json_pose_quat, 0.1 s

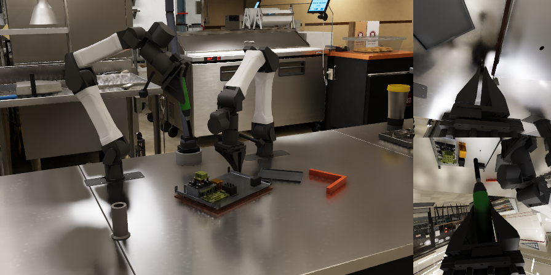R 229 -100 1049, 45 60 -66, -78 63 5, 30. L 220 98 779, -1 0 -100, 26 -97 0, 9. Camera 1538 -589 1307, -89 38 -26, 40 92 -2
{"right": {"position": [0.229, -0.100, 1.049], "rotation": [0.362, -0.382, 0.827, 0.198], "gripper": 0.030}, "left": {"position": [0.220, 0.098, 0.779], "rotation": [0.000, 0.991, 0.131, -0.006], "gripper": 0.009}}

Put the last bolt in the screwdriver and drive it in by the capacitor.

{"right": {"gripper": 0.020}, "left": {"position": [0.220, 0.100, 0.776], "rotation": [-0.001, 0.992, 0.130, -0.007]}}
